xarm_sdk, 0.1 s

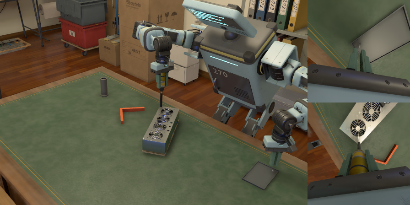R 472 -144 197, 0 3 -100, 100 -9 0, 32. L 419 464 40, 0 0 -100, 72 -69 0, 8. Base. Camera 1552 898 918, -61 -63 -48, -72 69 2
right.set_servo_cartesian([472.1, -144.4, 196.9, 179.9, -1.7, 85.0])
right.set_gripper_position(251)
left.set_servo_cartesian([419.0, 464.1, 40.3, -179.9, -0.1, 46.2])
left.set_gripper_position(62)
base.move(0.0, 0.0, 0.0)

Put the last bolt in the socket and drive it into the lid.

right.set_servo_cartesian([472.2, -144.5, 197.4, 180.3, -2.0, 86.8])
right.set_gripper_position(3)
left.set_servo_cartesian([419.1, 464.1, 40.2, -179.9, -0.1, 46.2])
left.set_gripper_position(140)
base.move(-0.1, -0.1, 0.0)
